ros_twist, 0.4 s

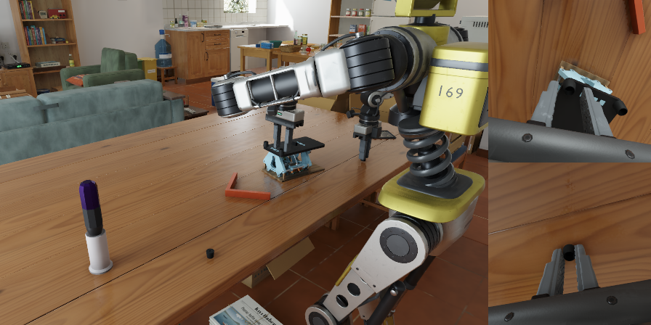R 289 -321 25, 0 0 -100, 0 -100 0, 15. L 395 16 118, 3 0 -100, 100 0 3, 30. Base. Camera -296 889 520, 65 -66 -38, -71 -70 1

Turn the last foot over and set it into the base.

right_twist: {linear: {x: 0.068, y: 0.067, z: 0.094}, angular: {x: 0.00, y: 0.00, z: 0.00}}
right_gripper: {position: 0.011}
left_twist: {linear: {x: -0.035, y: 0.096, z: 0.036}, angular: {x: 0.00, y: 0.00, z: 0.00}}
left_gripper: {position: 0.036}
cmd_vel: {linear: {x: 0.000, y: 0.000}, angular: {z: 0.000}}
